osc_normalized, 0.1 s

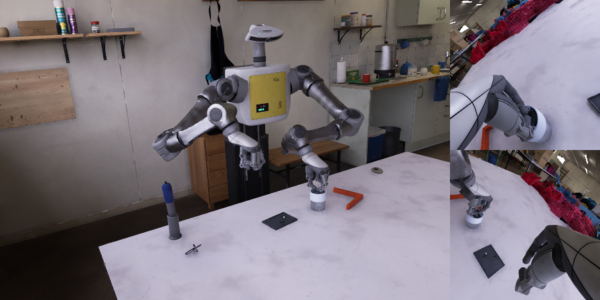R 540 -372 983, 0 0 -100, 87 50 0, 1, tips 18 38 122, 19 64 123, 7 47 80, -11 43 72. L 576 -95 843, 0 0 -100, -96 -27 0, 0, tips 18 -42 122, 19 -60 124, 7 -49 67, -11 -47 60. Base. Camera 1555 -982 1427, -85 43 -29, 47 88 -7

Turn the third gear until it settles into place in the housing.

[0.000, 0.000, 0.000, 0.000, 0.000, 0.000, 0.97, 0.000, 0.000, 0.000, 0.000, 0.000, 0.000, 0.000, 0.000, 0.000, 0.000, 0.000, 0.000, -0.001, 0.004, -0.001, 0.002, 0.001, -0.122, 0.99, 0.000, 0.000, 0.000, 0.000, 0.000, 0.000, 0.000, 0.000, 0.000, 0.000, 0.000, 0.000, 0.000, 0.000, 0.000]
